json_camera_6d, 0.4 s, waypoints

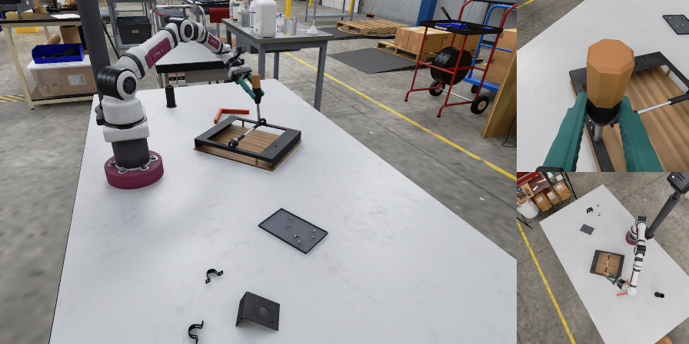R -5 -290 1287, 56 77 -32, -78 35 -52, 30. Camera 575, 1 -86 -52
{"arm": {"position": [-0.005, -0.290, 1.287], "rotation": [0.289, -0.537, -0.792, -0.778, 0.350, -0.521], "gripper": 0.030}}

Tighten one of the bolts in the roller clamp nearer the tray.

{"arm": {"position": [-0.005, -0.293, 1.286], "rotation": [0.295, -0.529, -0.795, -0.778, 0.349, -0.522], "gripper": 0.000}}
